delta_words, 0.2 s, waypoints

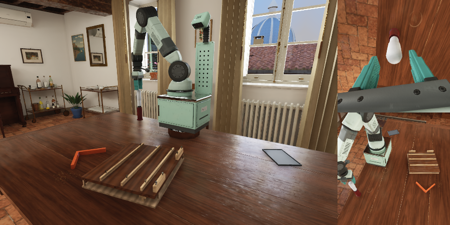R -230 155 1381, 1 100 1, -27 1 -96, 60. Camera 406, 0 24 97, 100 1 0

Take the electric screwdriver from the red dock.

R down 22 tipaway 0
